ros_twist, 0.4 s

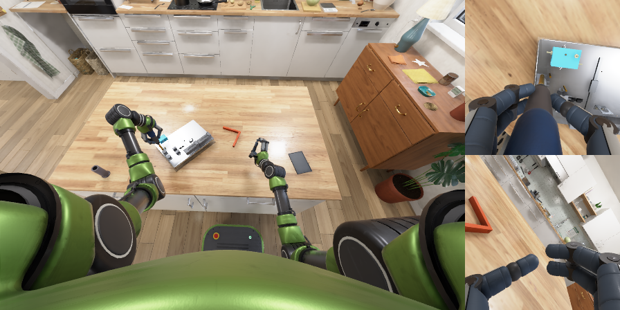R 619 -122 149, 99 12 2, 4 -49 87, 8, tips 0 -13 130, 12 12 130, -12 12 131. L 595 453 171, -2 3 -100, 74 -67 -3, 19, tips 0 16 144, 12 -18 146, -12 -20 147. Base. Camera 101 4 876, 50 2 -87, 4 -100 0

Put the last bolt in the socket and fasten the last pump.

right_twist: {linear: {x: 0.000, y: 0.000, z: 0.000}, angular: {x: 0.00, y: 0.00, z: 0.00}}
right_gripper: {position: 0.008}
right_thumb: {thumb_x: 0.000, thumb_y: 0.000, thumb_z: 0.000}
right_index: {index_x: 0.000, index_y: 0.000, index_z: 0.000}
right_middle: {middle_x: 0.000, middle_y: 0.000, middle_z: 0.000}
left_twist: {linear: {x: -0.003, y: -0.001, z: -0.008}, angular: {x: 0.00, y: -0.02, z: 0.00}}
left_gripper: {position: 0.004}
left_thumb: {thumb_x: 0.000, thumb_y: 0.000, thumb_z: 0.000}
left_index: {index_x: 0.000, index_y: 0.000, index_z: 0.000}
left_middle: {middle_x: 0.000, middle_y: 0.000, middle_z: 0.000}
cmd_vel: {linear: {x: 0.000, y: 0.000}, angular: {z: 0.000}}
